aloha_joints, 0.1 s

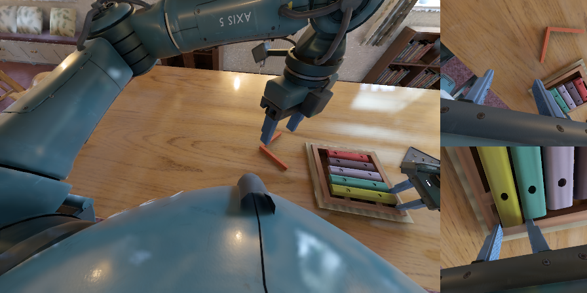R joints 57 92 -76 105 -94 71 -76, 339 -494 38, 0 0 -100, 100 -1 0, 40. L joints 99 2 -77 97 -79 102 -43, 340 -75 256, 0 -1 -100, 64 -77 1, 66. Torso joints 330. Base. Camera 102 13 489, 59 11 -80, 18 -98 0
[1.730, 0.035, -1.345, 1.691, -1.382, 1.776, -0.749, 0.60, 0.987, 1.611, -1.326, 1.830, -1.643, 1.239, -1.325, 0.36, 0.330, 0.000, 0.000, 0.000]

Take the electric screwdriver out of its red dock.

[1.730, 0.035, -1.344, 1.692, -1.382, 1.776, -0.748, 0.60, 0.999, 1.621, -1.308, 1.834, -1.631, 1.265, -1.334, 0.36, 0.330, 0.000, 0.000, 0.000]
